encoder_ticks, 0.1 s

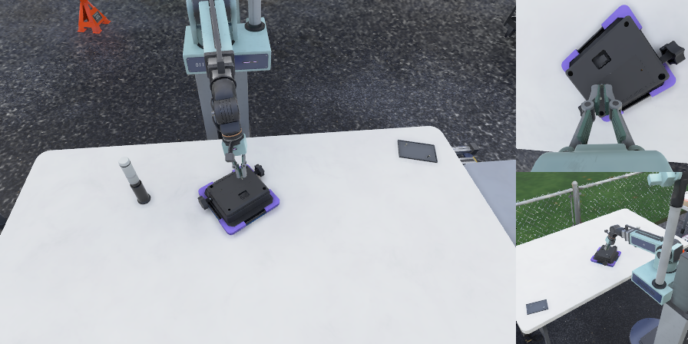R joints -4 82 25 25 7 -63 8, 625 68 126, 31 13 -94, -7 -98 -16, 6. Torso joints 685. Base. Camera 1258 71 949, -61 5 -79, 9 100 0
1998,2976,25,25,2126,1335,2139,6,685,0,0,2048

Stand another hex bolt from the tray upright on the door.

2036,2970,37,37,2053,1305,2074,7,685,0,0,2048
